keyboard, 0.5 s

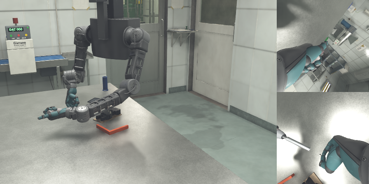R -388 637 1704, 64 50 -58, -60 80 4, 0, tips 18 41 106, 19 54 107, 7 45 62, -10 43 56. L -524 541 1498, -75 -63 21, 65 -76 3, 0, tips 67 -94 80, 21 -34 70, 5 -30 59, -11 -29 56. Base. Camera 700, 0 30 95, 100 1 0

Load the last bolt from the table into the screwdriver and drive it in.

R> a1 r1 s1 k3 q2 l7 L> d4 f4 w24 e1
